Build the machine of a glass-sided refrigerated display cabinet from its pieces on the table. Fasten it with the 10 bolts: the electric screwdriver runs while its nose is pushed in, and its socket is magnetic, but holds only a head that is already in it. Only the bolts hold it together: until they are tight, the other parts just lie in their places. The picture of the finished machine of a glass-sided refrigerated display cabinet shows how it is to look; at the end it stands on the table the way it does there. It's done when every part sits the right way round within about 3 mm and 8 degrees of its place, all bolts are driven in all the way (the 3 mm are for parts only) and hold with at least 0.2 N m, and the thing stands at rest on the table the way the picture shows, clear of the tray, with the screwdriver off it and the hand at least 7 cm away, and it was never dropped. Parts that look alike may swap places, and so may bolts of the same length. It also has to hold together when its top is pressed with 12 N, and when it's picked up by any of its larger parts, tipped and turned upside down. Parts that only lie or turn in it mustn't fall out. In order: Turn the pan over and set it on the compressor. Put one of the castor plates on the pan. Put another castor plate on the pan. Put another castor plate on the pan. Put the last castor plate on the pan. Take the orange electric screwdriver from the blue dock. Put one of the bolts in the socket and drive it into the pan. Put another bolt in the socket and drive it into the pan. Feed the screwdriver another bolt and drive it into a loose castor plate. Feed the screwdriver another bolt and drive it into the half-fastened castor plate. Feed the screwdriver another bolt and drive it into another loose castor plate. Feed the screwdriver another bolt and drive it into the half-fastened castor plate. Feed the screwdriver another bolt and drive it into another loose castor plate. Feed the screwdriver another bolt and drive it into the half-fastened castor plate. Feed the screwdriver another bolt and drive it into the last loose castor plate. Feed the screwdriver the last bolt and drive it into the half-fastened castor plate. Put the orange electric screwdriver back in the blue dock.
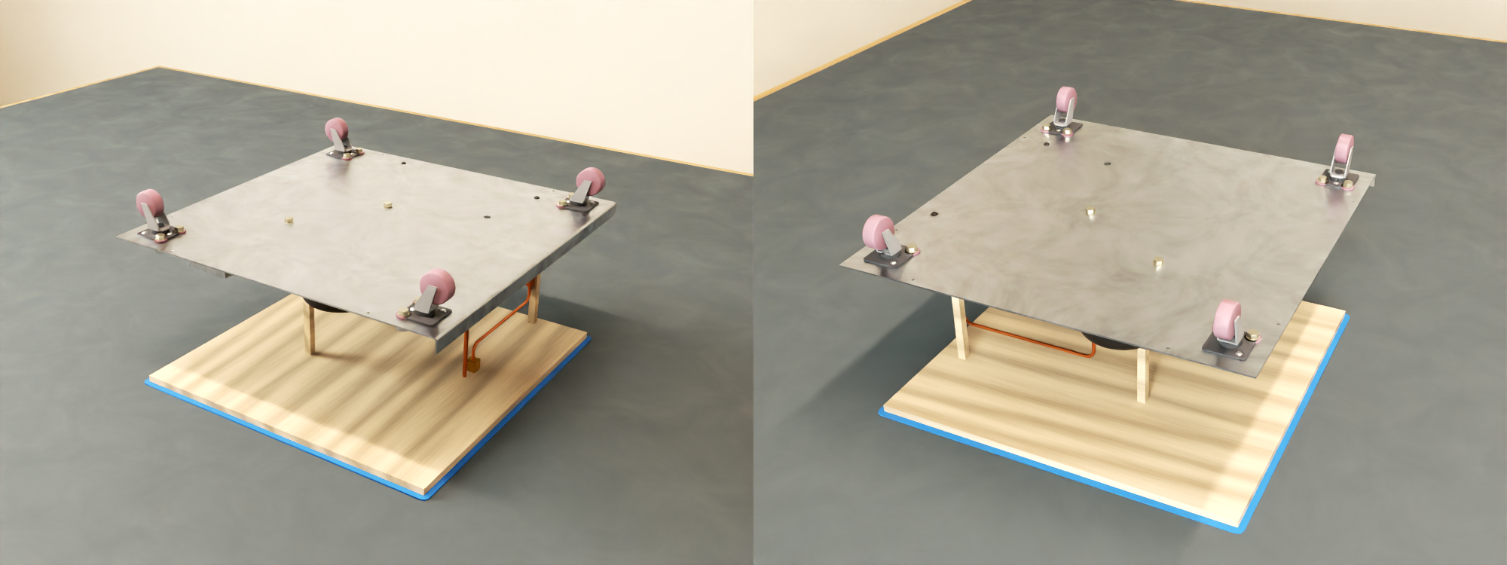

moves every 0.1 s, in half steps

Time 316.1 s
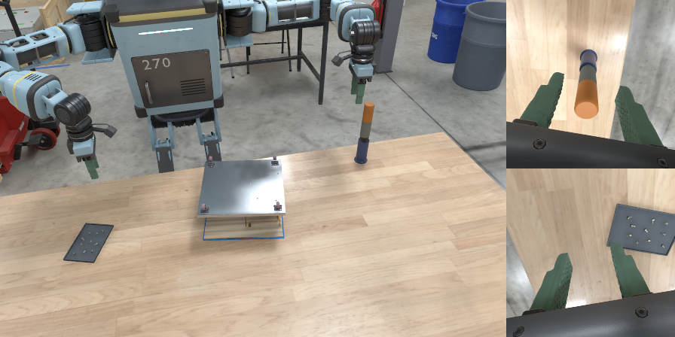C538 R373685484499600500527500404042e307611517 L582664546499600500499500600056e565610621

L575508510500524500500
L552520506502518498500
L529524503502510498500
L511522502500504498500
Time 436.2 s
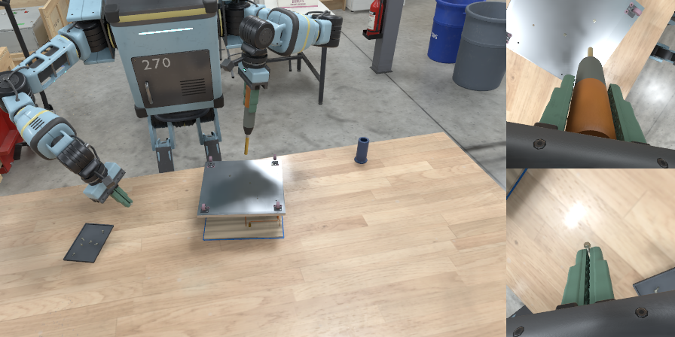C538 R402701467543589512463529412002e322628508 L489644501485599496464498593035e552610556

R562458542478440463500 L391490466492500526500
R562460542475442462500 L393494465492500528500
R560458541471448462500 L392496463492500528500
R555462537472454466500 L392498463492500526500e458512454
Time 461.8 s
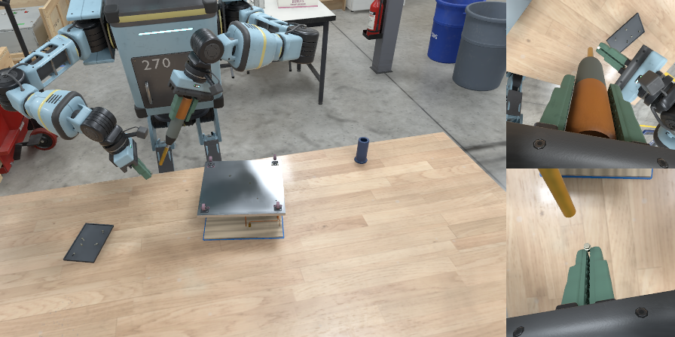C538 R415686479539591511526500404002e324625506 L441643487454588487426454450035e530612535

R502496502 L479508493
R502498502 L491506497
hold
hold
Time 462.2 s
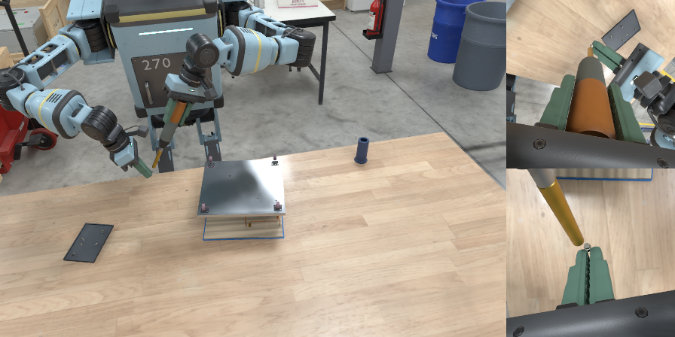C538 R415685479539591511526500404002e325625506 L438645486453587486427453450035e528613534

hold
L500498500500500502500
hold
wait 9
L500500500
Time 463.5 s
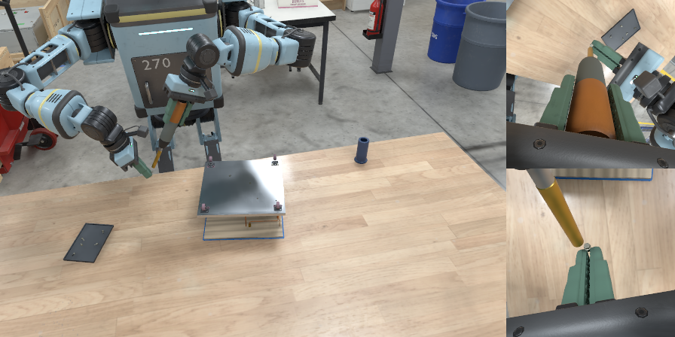C538 R415685479539591511526500404002e325625506 L438645486452587487427453450035e528614534

L497504496
L495508495
L495508493
L499506492
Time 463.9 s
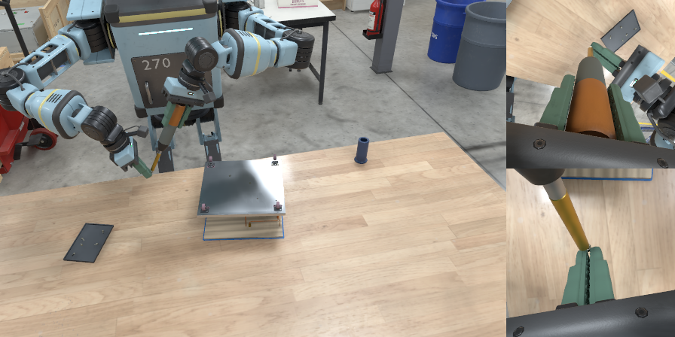C538 R415685479539591511526500404002e325625506 L437647485453587487427453450035e527615533

R500496500 L499504496
hold
L500502502
L502504500
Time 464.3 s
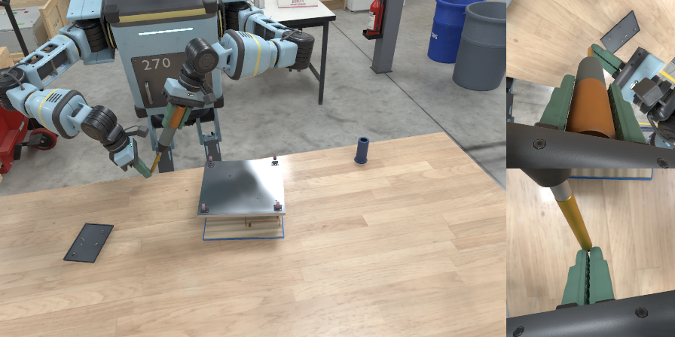C538 R415685479539591511526500404002e325625506 L437647485452587486428452450035e527615533

L500502498
L497498494
L494498499
L492498503496500501500
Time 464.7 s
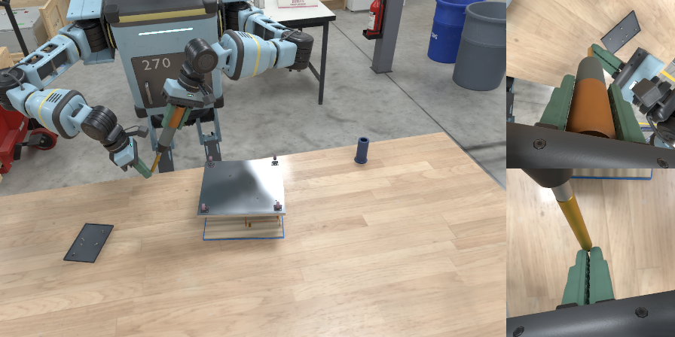C538 R415685479539592511526500404002e325625506 L437647484453587487427453450035e527615533

L495500507494506499500
L499502506490518500500
L500504502481536497500
L502502498474550492500
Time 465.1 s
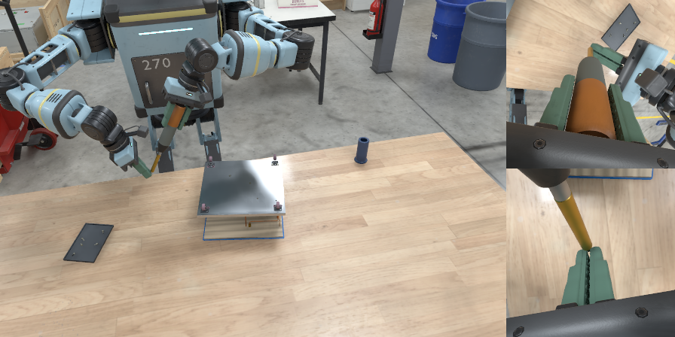C538 R415685479539592511526500404002e325625506 L437647485452587486419450470035e527615533

L497500496470558489500
L493498497468562489500
L492498501468562489500e493494495
L492498503466560489500
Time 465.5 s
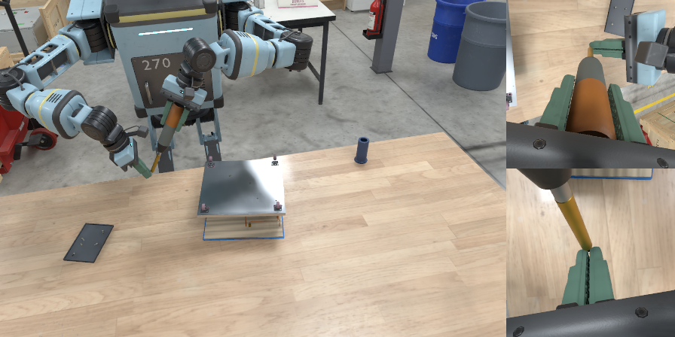C538 R415685479539591511526500404002e325625506 L436647484454588486412457520035e526615532

L495500505466560489500
L496500503466562491500
L496500503468562491500
L496500503468560491500
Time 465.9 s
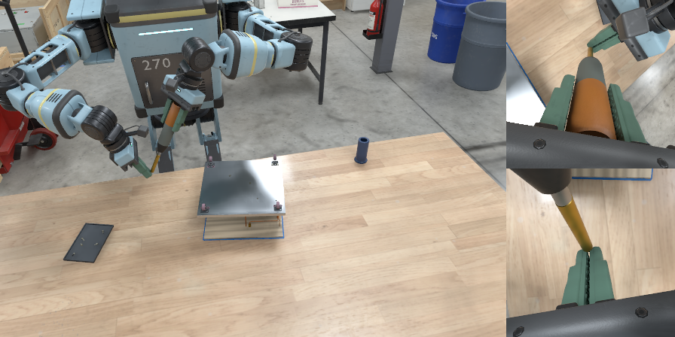C538 R415685479539591511527500404002e325625506 L436647485454588485429474566035e526615532

L497498505468560489500
L497498505470558491500
L499498504474550492500
L498500502481536495500
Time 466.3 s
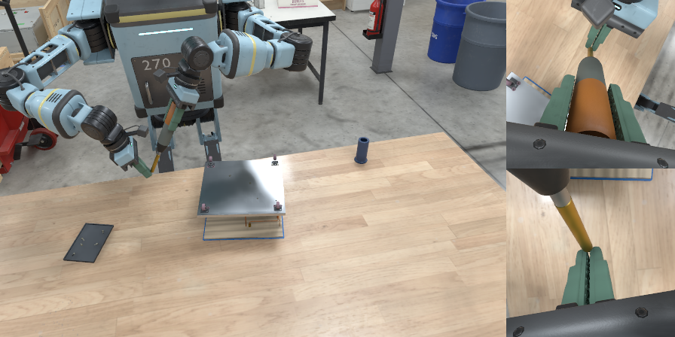C538 R415685479539591511527500404002e325625506 L435647486455588484459496591035e526616532

L500500502491518497500
hold
hold
hold
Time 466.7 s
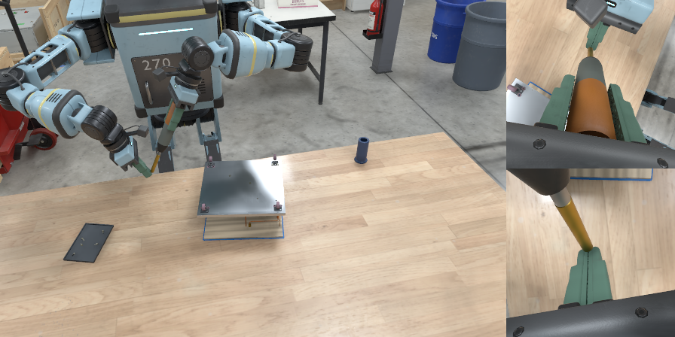C538 R415685479539591511527500404000e325625506 L436647486454588484464498593035e526616532

L498498500
R500502502500500500512
hold
hold
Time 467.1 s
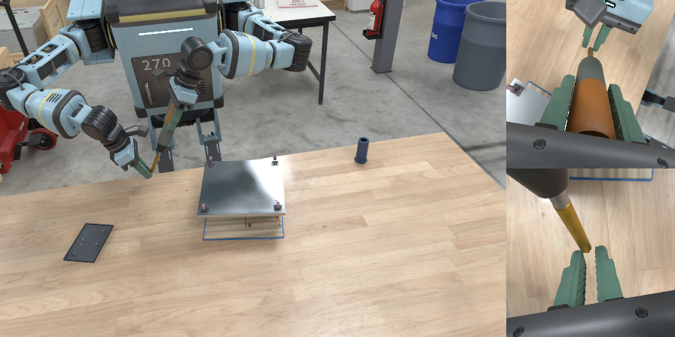C538 R415685479539591511527500404012e325625506 L435647486455588485464497593035e526616532

hold
hold
R498500498 L502494502
R494500499 L504492501
R491500497 L506486501
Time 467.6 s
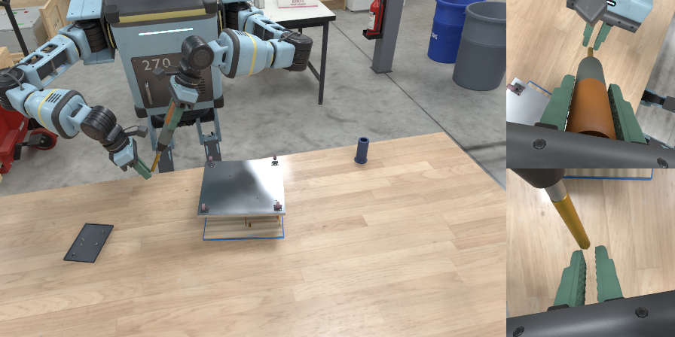C538 R415685479539591511527500404012e324625506 L436646486455588485464497593035e526616532

R489500498 L509484503
R491498497 L507484503
R494498499 L505490503
L502494502
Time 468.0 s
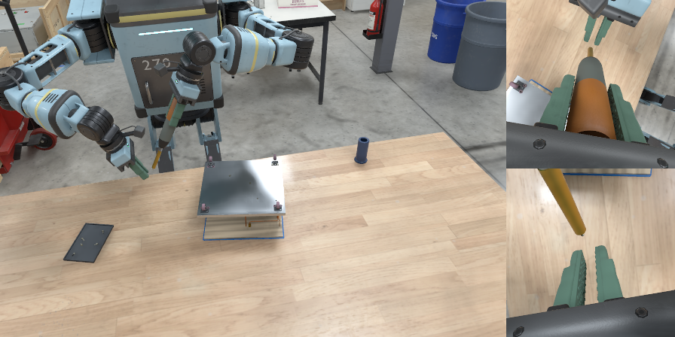C538 R413685478539591511526500404012e323625507 L437644486455588485464497593035e527615533

hold
hold
hold
hold
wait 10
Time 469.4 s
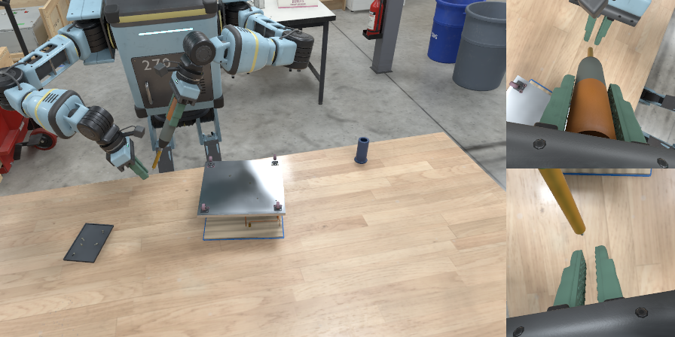C538 R413685478539591511527500404012e323625507 L437644486455588485464497593035e527615533

hold
R498504498 L508498497
R491508493500500502500 L517496493502500498500
R480518487499502506500 L536498486503500493500
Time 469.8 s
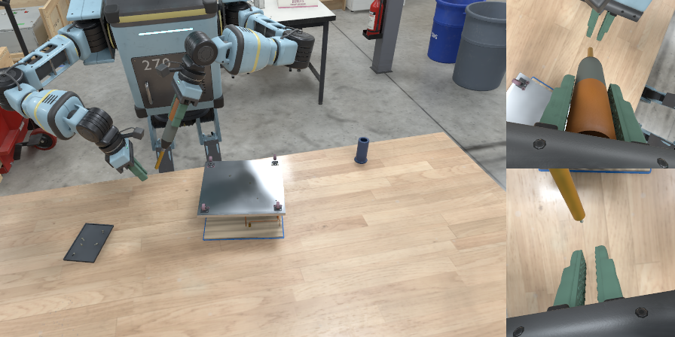C538 R412686477538592511527500404012e323625507 L440644485456589486464497593035e527614533

R468528477498502511500 L559498476502500489500
R454540469498502512503 L582500468504500485500
R445544465496500515500 L595498462505500483500
R439548462495502517495 L603498459507500481500e512476508
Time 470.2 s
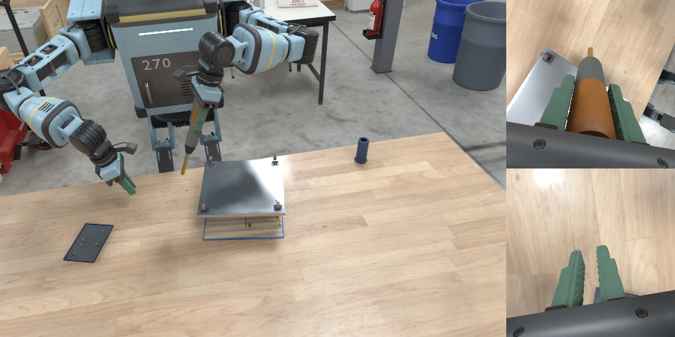C538 R401695471529595508526501403014e322626507 L458644478467594489464498593035e531612535

R437552462495502517500 L605498458507500479500
R437552462496502515500 L605498458507500479500
R439548462496502515500e506504499 L607498458507500479500
R440546459495502517500 L606498456507500479500
